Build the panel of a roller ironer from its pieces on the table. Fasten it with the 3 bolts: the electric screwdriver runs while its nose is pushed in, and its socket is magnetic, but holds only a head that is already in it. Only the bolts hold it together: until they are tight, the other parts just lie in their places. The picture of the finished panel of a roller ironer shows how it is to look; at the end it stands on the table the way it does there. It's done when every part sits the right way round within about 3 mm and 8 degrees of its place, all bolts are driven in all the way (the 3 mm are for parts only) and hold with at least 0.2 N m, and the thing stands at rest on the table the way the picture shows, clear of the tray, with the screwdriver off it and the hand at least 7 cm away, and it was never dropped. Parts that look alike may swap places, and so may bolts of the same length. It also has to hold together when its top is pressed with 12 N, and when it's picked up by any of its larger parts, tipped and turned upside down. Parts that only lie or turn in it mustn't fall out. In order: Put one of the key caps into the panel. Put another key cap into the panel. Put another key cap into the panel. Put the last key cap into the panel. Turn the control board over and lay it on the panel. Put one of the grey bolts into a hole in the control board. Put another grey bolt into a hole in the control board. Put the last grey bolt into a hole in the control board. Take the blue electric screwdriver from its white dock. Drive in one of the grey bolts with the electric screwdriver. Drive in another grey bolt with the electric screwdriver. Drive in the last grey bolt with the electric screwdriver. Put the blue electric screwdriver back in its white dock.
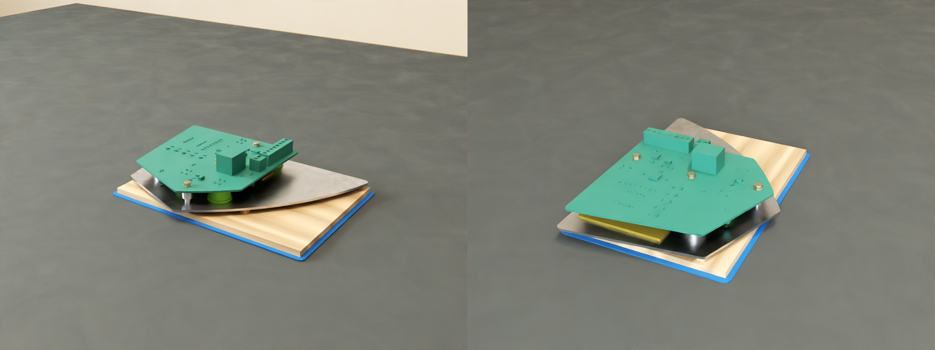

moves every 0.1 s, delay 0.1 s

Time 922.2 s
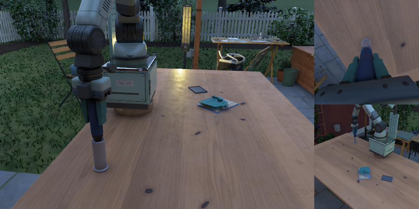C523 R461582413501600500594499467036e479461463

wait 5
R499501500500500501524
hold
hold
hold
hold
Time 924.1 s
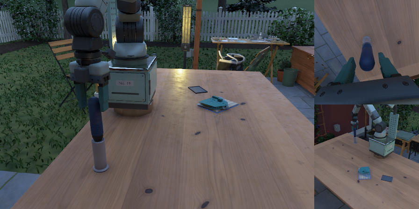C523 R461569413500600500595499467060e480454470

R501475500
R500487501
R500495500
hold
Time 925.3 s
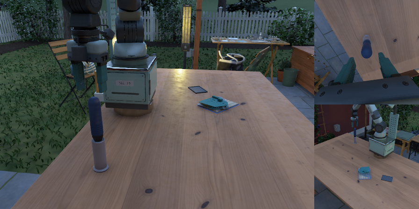C523 R461557413500600500595500467060e481450476

done
